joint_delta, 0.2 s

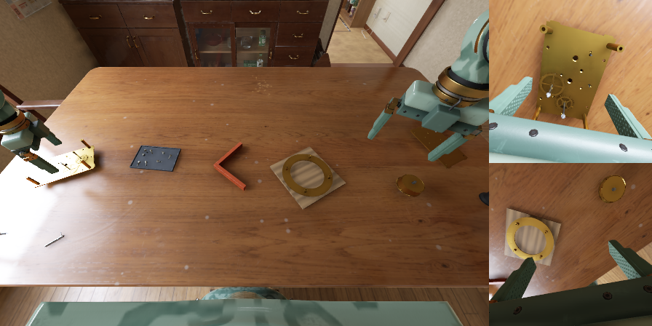R joints 86 69 -64 116 137 -129 123, 436 -343 222, 0 0 -100, -51 -86 0, 110. L joints 67 58 -51 50 104 -105 135, 523 587 68, 0 0 -100, 91 43 0, 110. Torso joints 269. Base. Head 0 55. Camera 167 0 533, 57 0 -82, 0 -100 0

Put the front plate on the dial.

L487490501483486525481500
